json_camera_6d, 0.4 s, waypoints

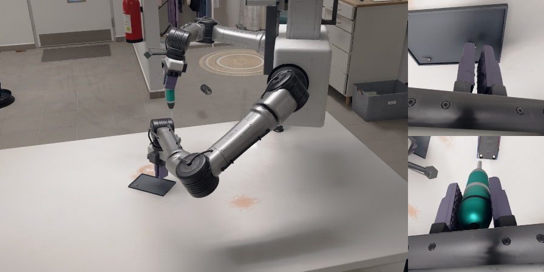R -130 -196 1749, -24 89 40, -20 -45 87, 32. L -152 134 1676, -4 92 39, 77 28 -58, 8. Base. Camera 948, -2 -89 -46
{"right": {"position": [-0.130, -0.196, 1.749], "rotation": [-0.950, -0.131, -0.282, -0.198, -0.446, 0.873], "gripper": 0.032}, "left": {"position": [-0.152, 0.134, 1.676], "rotation": [0.640, -0.277, 0.716, 0.767, 0.284, -0.576], "gripper": 0.008}, "base": [0.000, 0.000, 0.000]}

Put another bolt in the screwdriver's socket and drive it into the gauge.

{"right": {"position": [-0.130, -0.197, 1.750], "rotation": [-0.950, -0.131, -0.282, -0.197, -0.448, 0.872], "gripper": 0.000}, "left": {"position": [-0.157, 0.148, 1.661], "rotation": [0.114, -0.366, 0.924, 0.993, 0.034, -0.109], "gripper": 0.009}, "base": [0.000, 0.000, 0.000]}
